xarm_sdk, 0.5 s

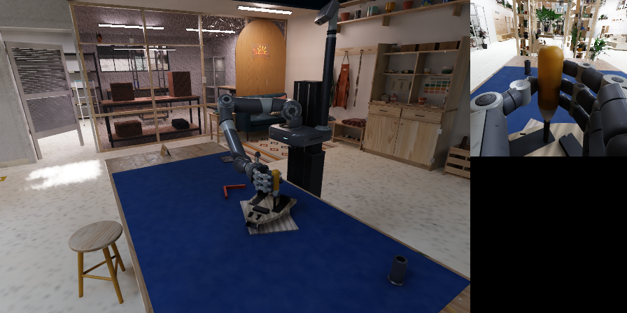R 463 368 202, 1 100 2, 100 -1 0, 28, tips 0 -26 175, 30 25 177, 0 25 178, -30 25 178. Base. Camera 1134 1188 690, -47 -82 -33, -86 50 -2
arm.set_servo_cartesian([463.4, 368.3, 202.3, -11.6, -89.0, -79.1])
arm.set_gripper_position(155)
arm.move_thumb(0.0, -26.0, 174.6)
arm.move_index(30.3, 25.2, 177.3)
arm.move_middle(0.0, 25.0, 177.5)
arm.move_ring(-30.3, 25.1, 177.8)
base.move(0.0, 0.0, 0.0)

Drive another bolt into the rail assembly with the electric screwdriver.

arm.set_servo_cartesian([463.6, 368.4, 197.2, -19.2, -89.1, -71.4])
arm.set_gripper_position(73)
arm.move_thumb(0.0, -2.5, 164.9)
arm.move_index(30.3, 13.2, 173.4)
arm.move_middle(0.0, 11.3, 172.7)
arm.move_ring(-30.3, 14.0, 174.7)
